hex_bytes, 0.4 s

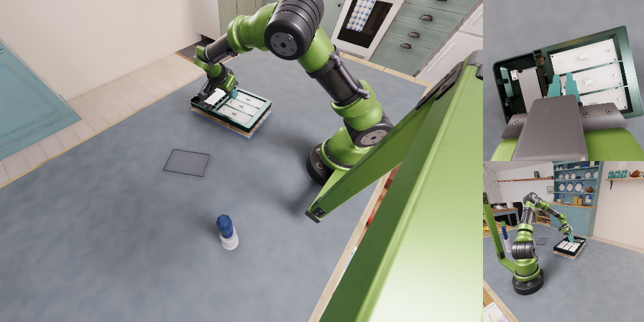R -36 447 622, 32 85 41, 80 -1 -60, 12. Camera 533, 0 84 55, 100 0 0

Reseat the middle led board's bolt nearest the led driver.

77180A7FE740A6E93ADED
